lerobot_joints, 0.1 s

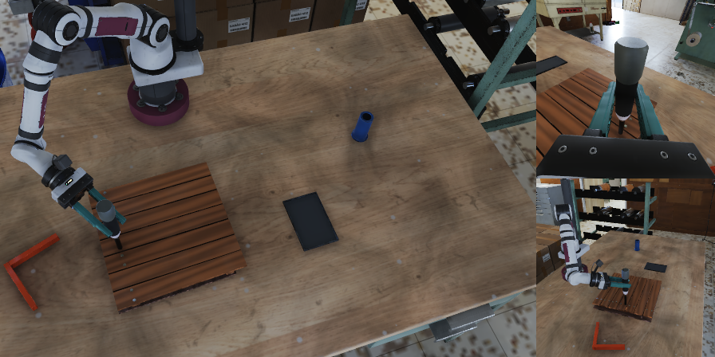R joints 51 47 103 59 86 6, 444 -184 169, 78 54 -30, 57 -82 0, 29. Camera 1003 -117 1210, -47 24 -85, 32 94 8
{"j1.pos": 51.3, "j2.pos": 47.2, "j3.pos": 103.4, "j4.pos": 59.2, "j5.pos": 86.4, "j6.pos": 5.8, "grip.pos": 36}

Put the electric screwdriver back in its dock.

{"j1.pos": 51.1, "j2.pos": 46.0, "j3.pos": 103.4, "j4.pos": 58.6, "j5.pos": 86.6, "j6.pos": 6.9, "grip.pos": 0}
